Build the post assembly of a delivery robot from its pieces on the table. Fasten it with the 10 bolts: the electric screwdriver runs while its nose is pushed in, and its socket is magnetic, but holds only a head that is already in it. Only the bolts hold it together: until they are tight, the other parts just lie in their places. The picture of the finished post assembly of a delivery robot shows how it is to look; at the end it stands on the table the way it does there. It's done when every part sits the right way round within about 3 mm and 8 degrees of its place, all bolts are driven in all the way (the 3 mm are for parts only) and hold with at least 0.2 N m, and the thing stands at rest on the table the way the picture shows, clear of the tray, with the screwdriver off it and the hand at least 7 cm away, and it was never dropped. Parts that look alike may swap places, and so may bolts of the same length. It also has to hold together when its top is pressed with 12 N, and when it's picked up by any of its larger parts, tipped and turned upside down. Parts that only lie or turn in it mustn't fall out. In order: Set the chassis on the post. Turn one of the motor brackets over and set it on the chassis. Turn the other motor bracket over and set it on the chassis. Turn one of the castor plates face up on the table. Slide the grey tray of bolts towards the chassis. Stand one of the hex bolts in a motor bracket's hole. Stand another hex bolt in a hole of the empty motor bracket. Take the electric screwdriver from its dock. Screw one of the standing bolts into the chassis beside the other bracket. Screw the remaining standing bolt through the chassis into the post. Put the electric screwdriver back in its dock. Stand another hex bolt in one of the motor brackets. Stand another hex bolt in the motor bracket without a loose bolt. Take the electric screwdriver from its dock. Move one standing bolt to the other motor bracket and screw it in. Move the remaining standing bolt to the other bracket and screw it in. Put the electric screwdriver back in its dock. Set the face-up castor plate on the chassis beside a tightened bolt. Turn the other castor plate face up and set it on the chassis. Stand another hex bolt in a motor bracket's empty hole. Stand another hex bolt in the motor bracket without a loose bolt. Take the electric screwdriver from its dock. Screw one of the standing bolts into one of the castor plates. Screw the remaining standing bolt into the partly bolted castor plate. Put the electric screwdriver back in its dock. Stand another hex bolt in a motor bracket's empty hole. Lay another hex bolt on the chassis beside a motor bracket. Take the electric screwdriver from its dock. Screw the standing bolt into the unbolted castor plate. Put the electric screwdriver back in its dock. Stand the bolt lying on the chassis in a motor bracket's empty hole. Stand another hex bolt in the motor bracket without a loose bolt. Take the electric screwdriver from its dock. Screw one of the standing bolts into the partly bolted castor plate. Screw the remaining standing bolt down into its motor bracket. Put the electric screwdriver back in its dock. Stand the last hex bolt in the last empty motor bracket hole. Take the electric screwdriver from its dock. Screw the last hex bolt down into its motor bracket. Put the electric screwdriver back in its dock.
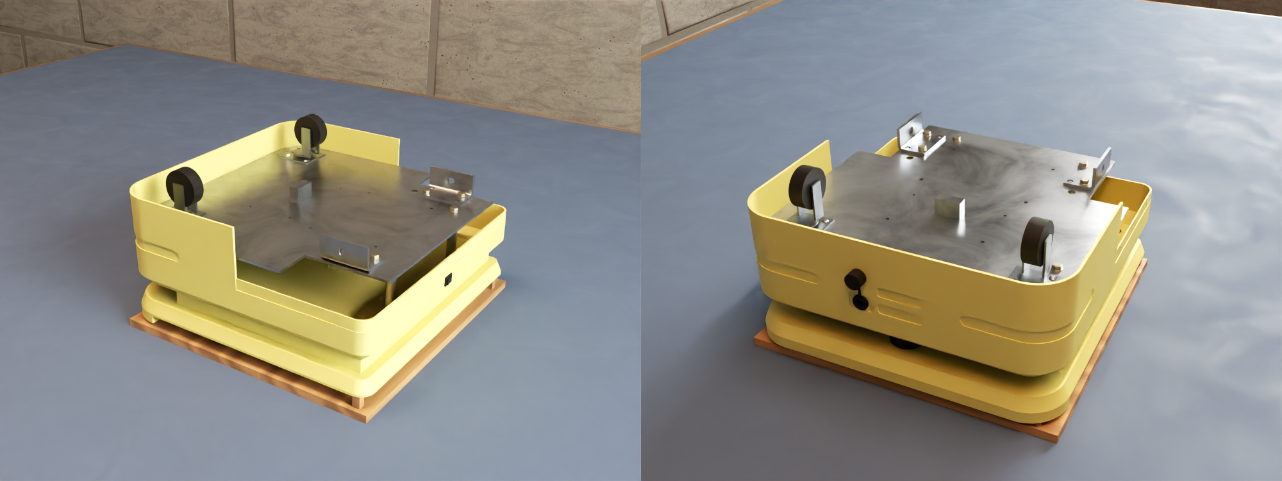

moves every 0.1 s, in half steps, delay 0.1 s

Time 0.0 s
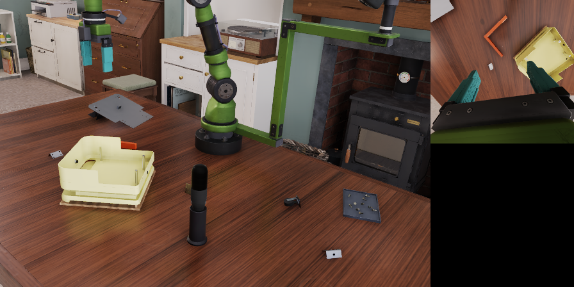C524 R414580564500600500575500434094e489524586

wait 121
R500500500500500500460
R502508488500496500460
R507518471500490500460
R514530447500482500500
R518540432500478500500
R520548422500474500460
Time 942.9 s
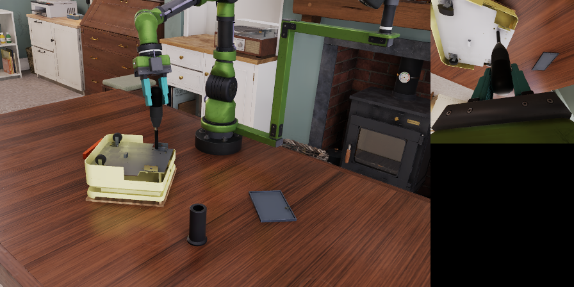C524 R464595527517593467590499543037e511521596

R500508500
hold
R502508501
hold
R500508500
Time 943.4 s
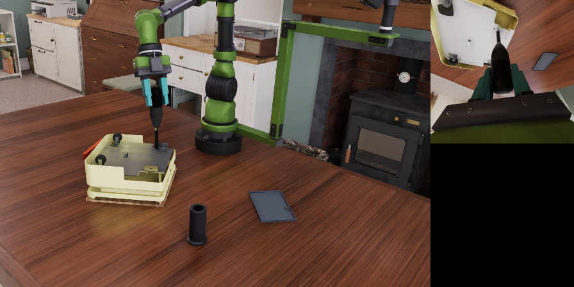C524 R465595527517593467590499543037e511521596

hold
R500508500
hold
R500510500
hold
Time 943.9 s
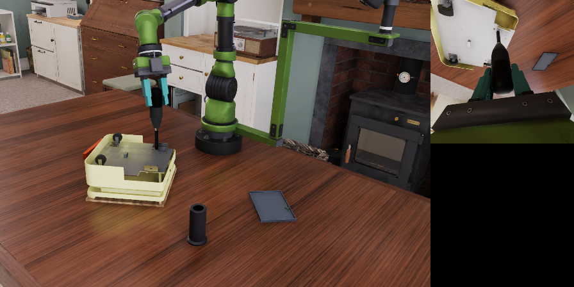C524 R464595527517593467590499543037e510521596

hold
hold
hold
hold
hold
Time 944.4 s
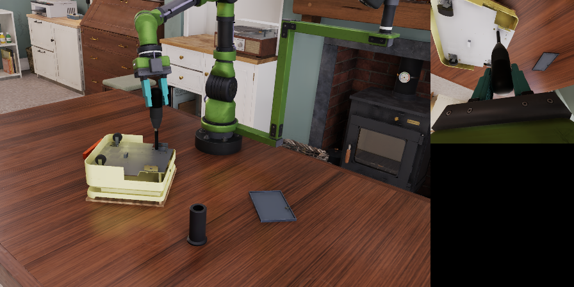C524 R464596527517593467590499543037e510521596

hold
R502508501
hold
hold
R501508498
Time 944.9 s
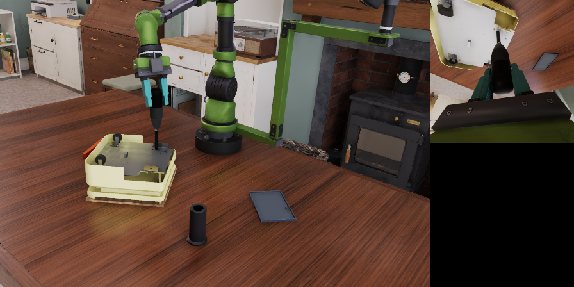C524 R465596527517593467590499543037e511521597

hold
R500508500
hold
hold
hold
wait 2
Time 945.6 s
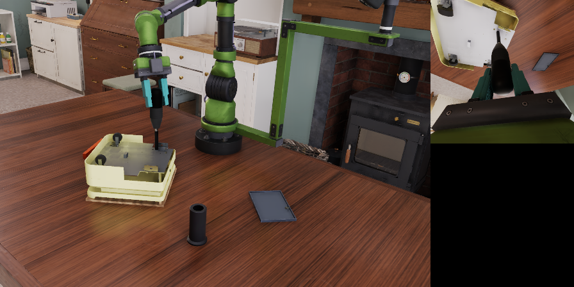C524 R465596527517593467590499543037e510521596

hold
R500506500
R500496500
R500484500
R500476500
R500466500
R500470500
R500480500
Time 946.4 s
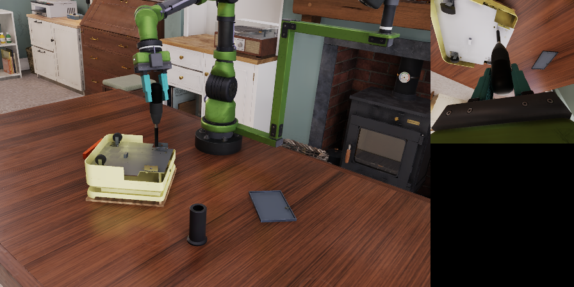C524 R465591527517593467590499543037e511521598

hold
hold
hold
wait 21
R504488489
R509474471500498500500
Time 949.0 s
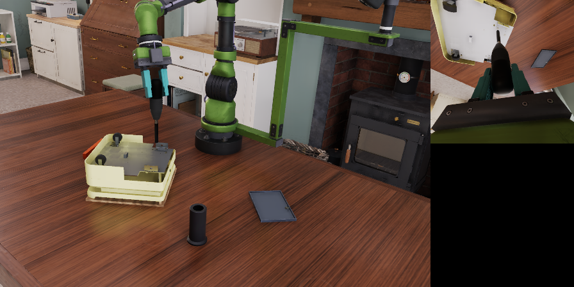C524 R465589527517593467590499543037e511521598

R516472442500496500500
R522482416500496500500
R529490402500496500500
R533494397498494499500
R536496396497494501500
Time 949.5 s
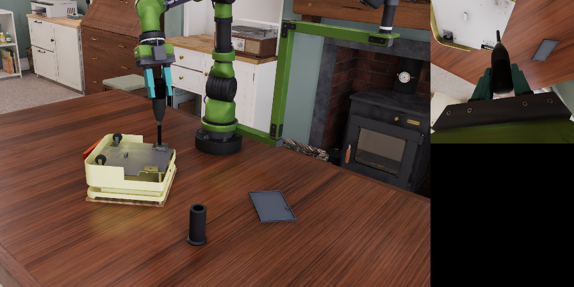C524 R470584508518593468589499546037e506521586

R536496396499496502500
R540496397500496500500
R541498400498494499500
R545500401498494499500
R546500402497494501500
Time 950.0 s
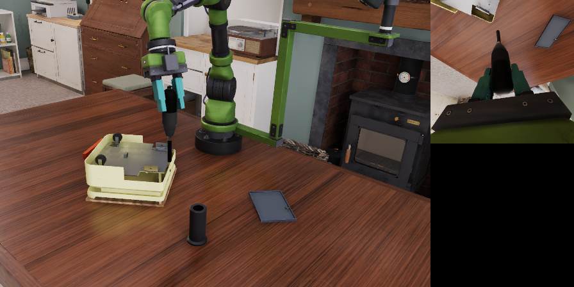C524 R479584483520593469586499551037e503525571

R550500404499494502500
R554500405500496500500
R557504408498496499500
R557512415498496499500
R540538441497496501500
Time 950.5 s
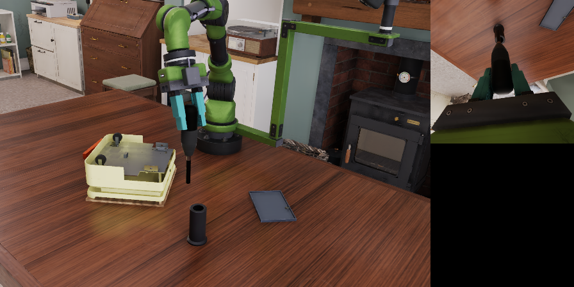C524 R493585458521593470584499555037e501534550

R519570473
R502586494
R500586500
R497570501
R497550501
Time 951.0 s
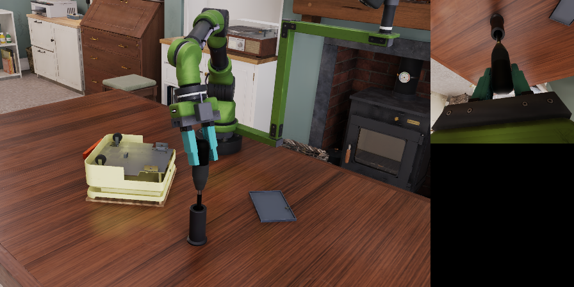C524 R499602450521593469583500556037e502539543

R497526501
hold
hold
hold
Re473502504
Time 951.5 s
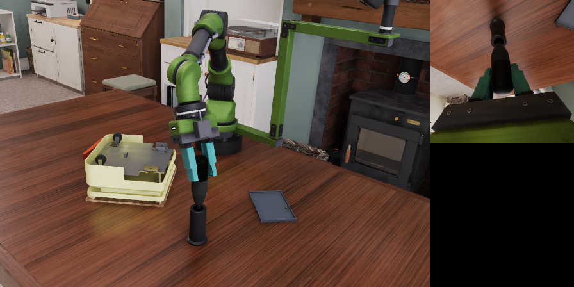C524 R498610450521593469583500556037e501540542

R500498500
R497502501
R502506501
R500506500
R500506500
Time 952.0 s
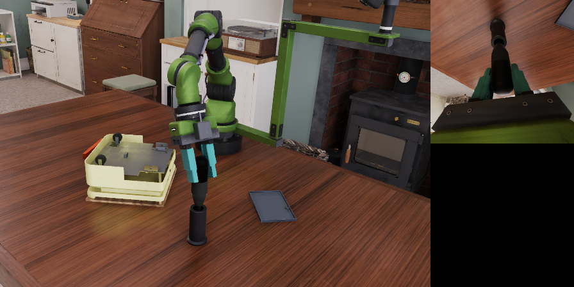C524 R498611450521593469583500556037e498541543

R499506502
R499506502
R500506500
R500508500
R500508500
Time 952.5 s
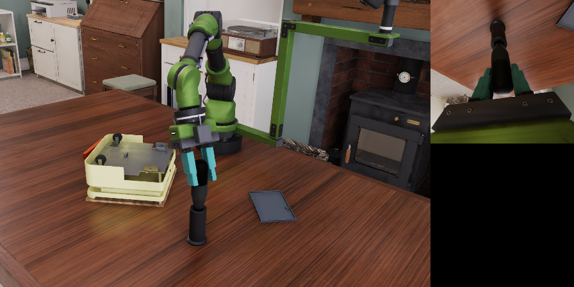C524 R498613450521593469583500556037e498541543

R500508500
R500506500
R500504500
R500504500
R500504500
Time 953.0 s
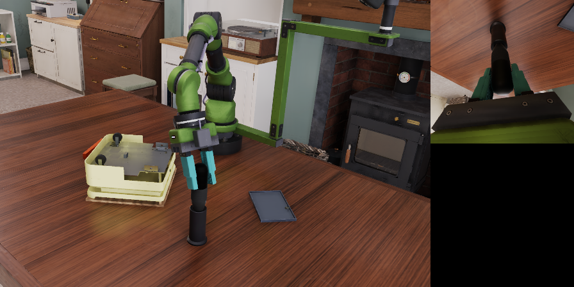C524 R498615450521593469583499556037e498541542

R500504500
R501504498
R501508498
R500498500500500500500
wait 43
R500500500500500500523
hold
hold
hold
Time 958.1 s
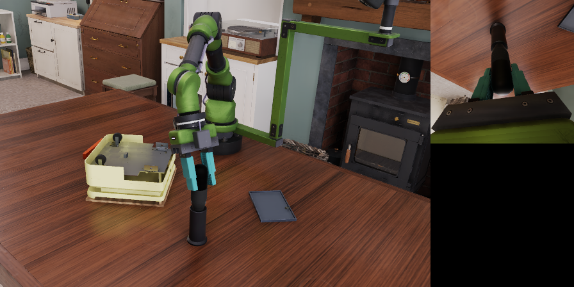C524 R498616450521593470583499556037e498541542

hold
hold
R500500500
R500482500
R500456500
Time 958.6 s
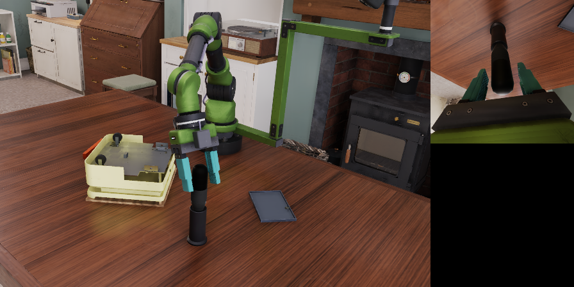C524 R498615450521593470583499556060e497541542

R500432500
R500422500500502500500
R506430507506508496500
R516450513513518488460
R531468520519524484460
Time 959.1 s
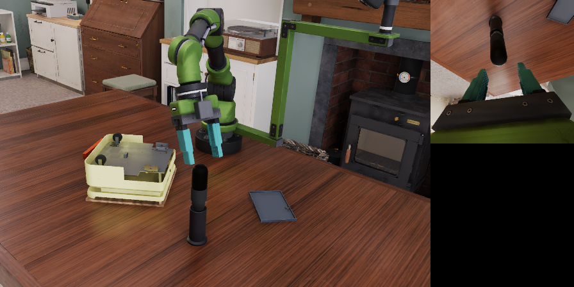C524 R499598451522593471585496552060e499539544

R539476526521526485460
R543484532521528485500
R547492533521528485460
R547500533523528485468
R547506533523528485500
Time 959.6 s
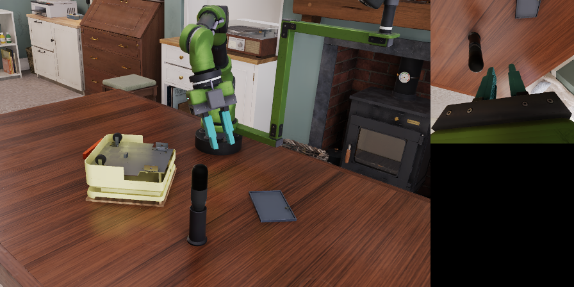C524 R510593459530594482593476527021e502537546

R545512533523526485500
R545516533524526488500
R543520532526526489500
R542524531526528489500
R540528529526528489500
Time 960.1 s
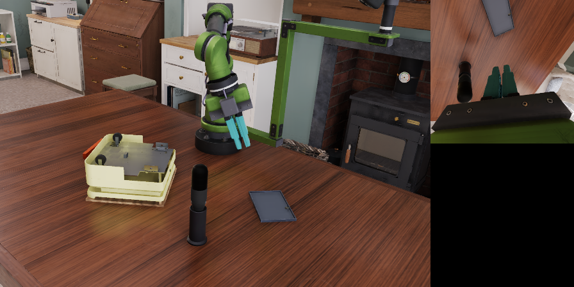C524 R522597467538592494592462496009e506536548

R539530528525526490500
R537534527525526490500
R537536525527526491500
R534538524526526493500
R532540523528526494500
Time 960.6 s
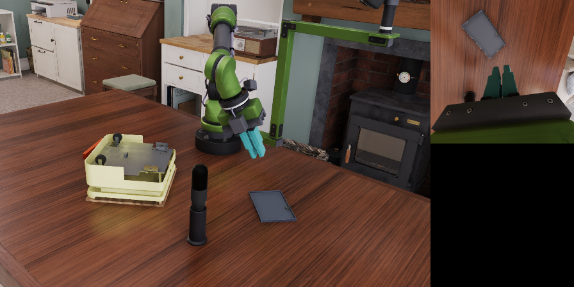C524 R532606474546589506584459464009e508536547

R528542522528526494500
R528542522528524494500
R526544521527524496500
R525546518529524496500
R521546517529524496500
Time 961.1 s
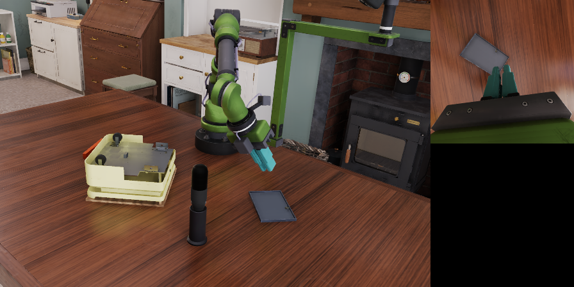C524 R540617480553583517570468436009e510539543

R519546516531524497500
R520548514530524499500
R518548514530522499500
R515546512529520498500
R510542508526518499500
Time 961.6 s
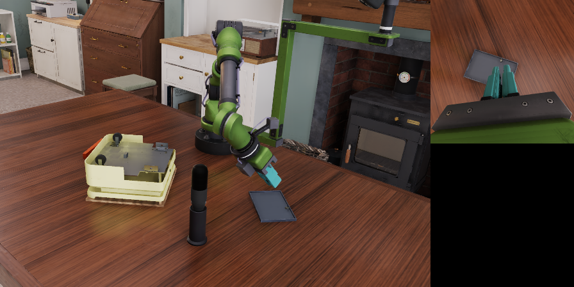C524 R545630484559576527554488417009e512546536

R509532505519514501500
R505522504514510501500
R503514503508506501500
R500506500
hold
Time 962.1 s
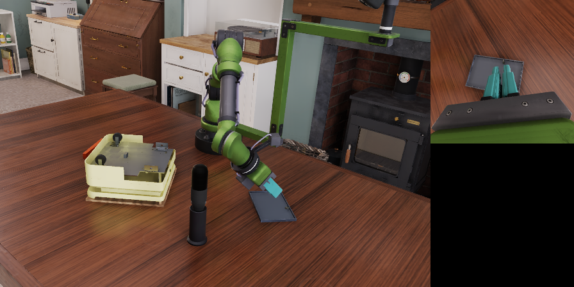C524 R547637485562572532545501411009e512551531

hold
Re461502500
hold
hold
hold
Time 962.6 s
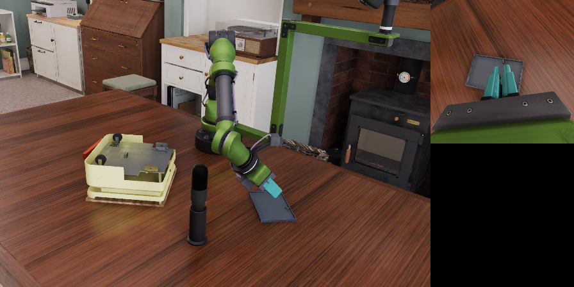C524 R546637485562572532545500411009e507551531

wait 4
R507502503
R518510509
R530516516
R538522519
R538526517
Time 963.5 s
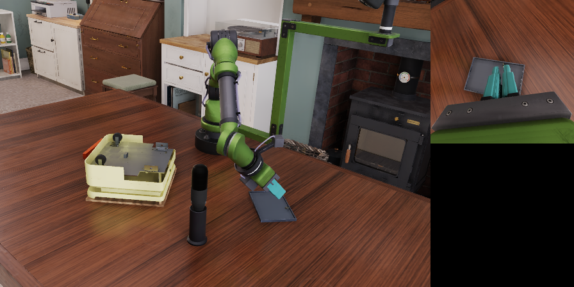C524 R550639487562572532545500411009e509551531

R532534517
R523532513
R514526508
R507516503
R502508501
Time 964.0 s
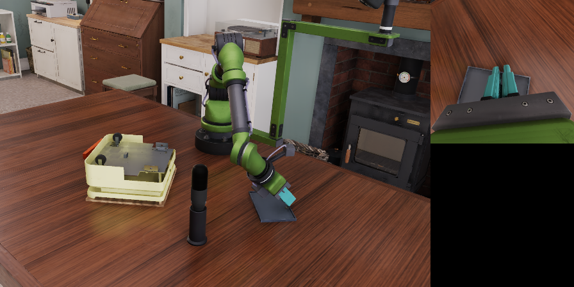C524 R558646490562572532545500411009e512553530

hold
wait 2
R500500500
R500504500
R500508500
R500508500
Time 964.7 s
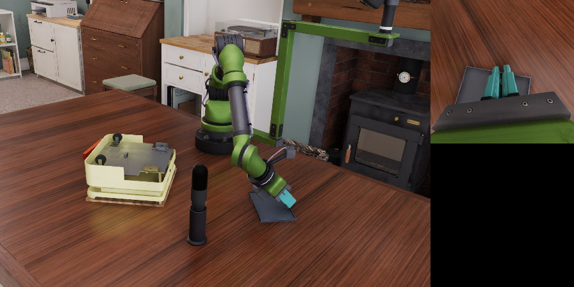C524 R558647491562572532545500411009e512554529

R500506500
R500504500
R500506500
R500506500
R500506500
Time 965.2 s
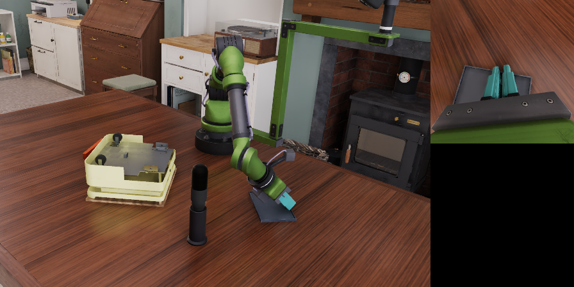C524 R558649491562572532545500411009e512555529

R500506500
R500500500
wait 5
R500500500500500500491
hold
hold
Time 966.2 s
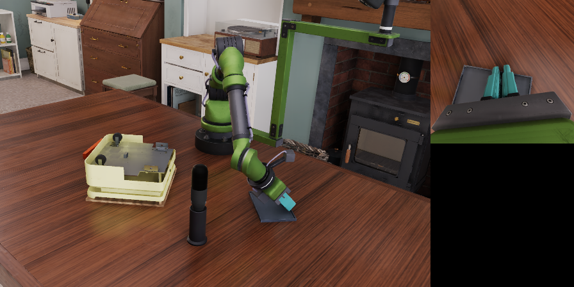C524 R558650491562572532545500411009e512555528

hold
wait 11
R500496500
R494476500497498501500
R482456502492496503500
R451448505486490509500
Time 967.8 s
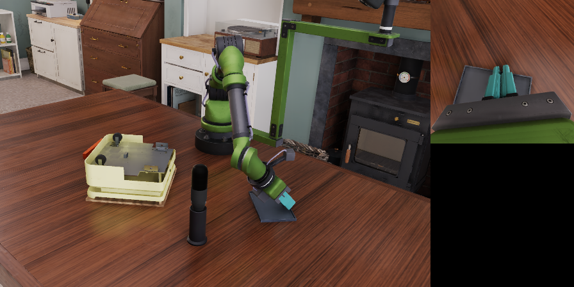C524 R557646490561573531546499411006e512551531

R421450510479486515500
R403454512476482517500
R399462512476480518500
R394468513478480519500
R392470512478480519500
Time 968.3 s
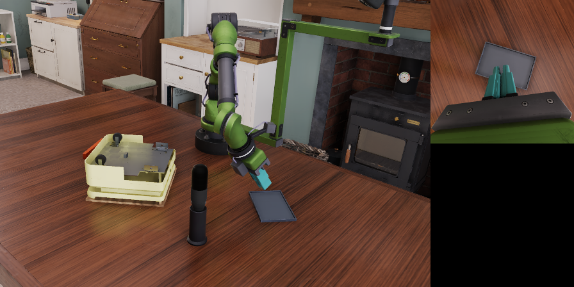C524 R538635493548585523557490419006e508540542

R392470512479480520500
R392472512479480520500
R390474513481480521500
R390476513481478521500
R391476511483478521500
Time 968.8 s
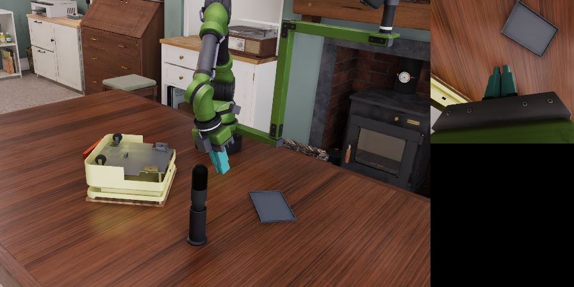C524 R509627496528595512573487433006e504532554

R391478511482478523500
R390480513484478524500
R391482511484478524500
R399488510488480521500
R417500511489484517500
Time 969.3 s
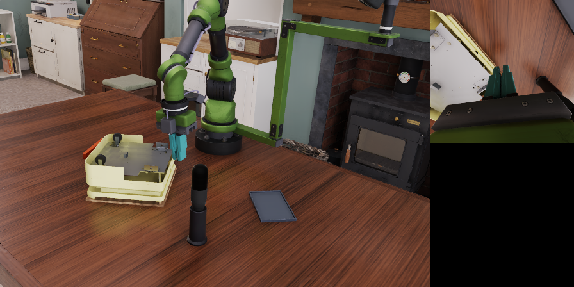C524 R480622500507600501587494451006e501528563

R450516506493490512500
R482526502
R498520499
hold
hold
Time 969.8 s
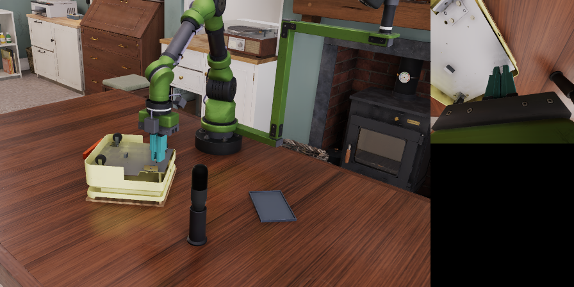C524 R468625501498600496591500459006e499528563

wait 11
R502502501
R503506503
R503508503
R502508501
R500510500
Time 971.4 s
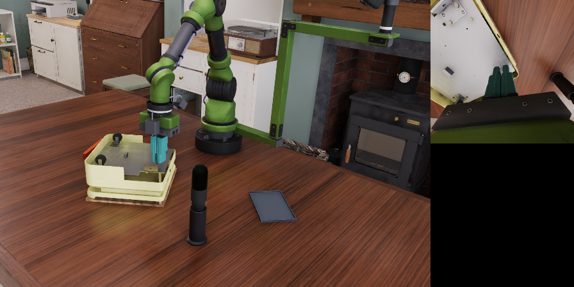C524 R468626502498600496591500458006e499528563

R500510500
R499510502
R500508500
R500508500
R500508500
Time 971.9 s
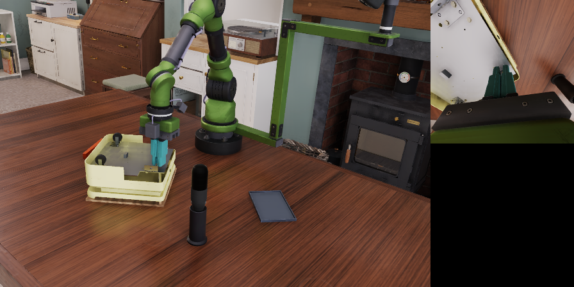C524 R468628502498600496591500458006e498528562

R501508503
R501508503
R501506503
R501504503
R502504501
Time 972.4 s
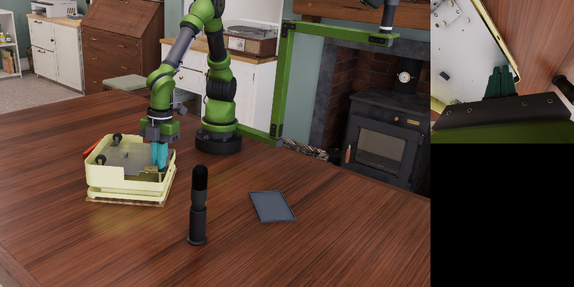C524 R468630502498600496591500458006e498529562

R502504501
R500500500
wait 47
R500500500500500500514
R500500500500500500504
R500490500
R500468500
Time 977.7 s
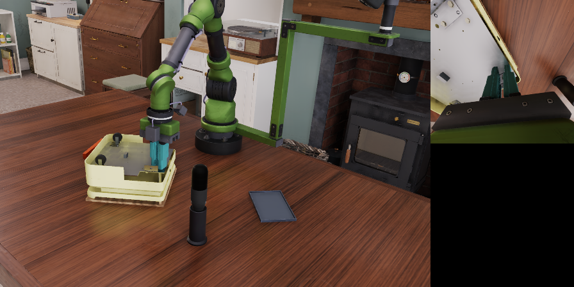C524 R468630502498600496591500458018e498529562

R506446490497498501500
R517434466491492501500
R531436443487486501540
R539444427486484503540
R544452420486484503540
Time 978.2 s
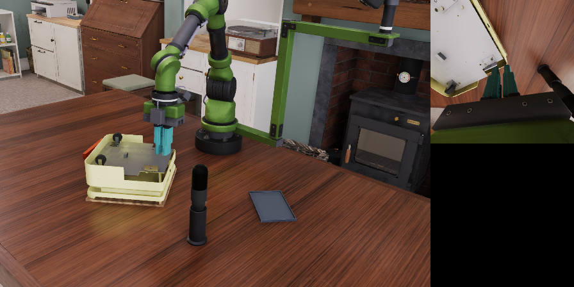C524 R473616494498599489594498465010e501527566

R547458417484486502540
R548462416483486504540
R547464413485486505539
R548466414485486505500
R546466415483486504500
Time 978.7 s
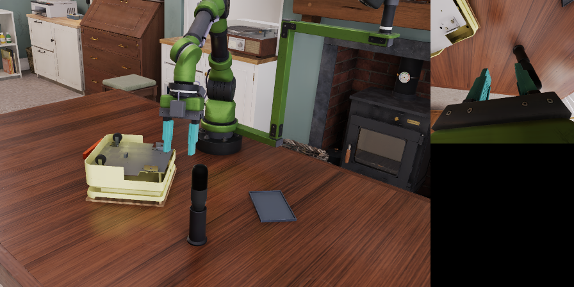C524 R485605471496597476597498478050e503529560

R544468419485486505500
R542472426487488506500
R532478439488490504500
R523484457490492503500
R515490473
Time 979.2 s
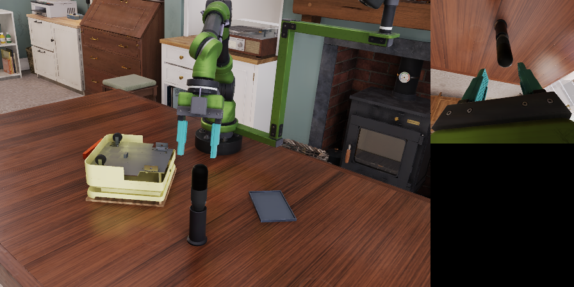C524 R495598452496593464599500489060e505534550

hold
hold
hold
hold
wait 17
R500508500
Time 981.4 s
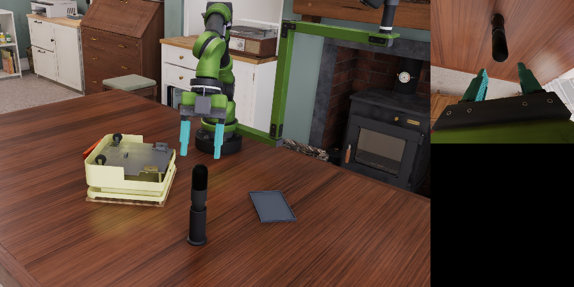C524 R496597450496593463599501490060e505535548

R500530500
R500552500503500499500
R500568500
R500570500
R500558500
